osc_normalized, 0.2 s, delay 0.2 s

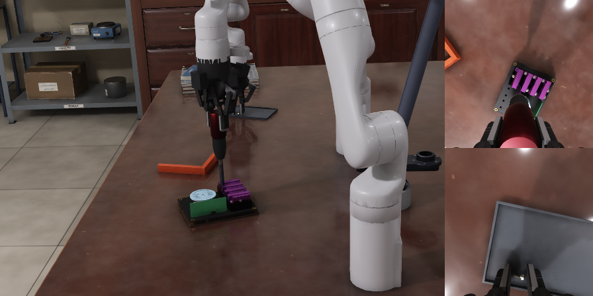R 403 -649 788, 0 0 -100, -99 11 0, 18. L 384 -7 975, 0 0 -100, -71 70 0, 37. Camera 175 1571 1524, 12 -92 -36, -99 -10 -7

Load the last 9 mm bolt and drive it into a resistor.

[0.000, 0.000, 0.000, 0.000, 0.000, 0.000, 0.58, 0.000, -0.003, -0.004, 0.000, 0.000, 0.000, 1.00]
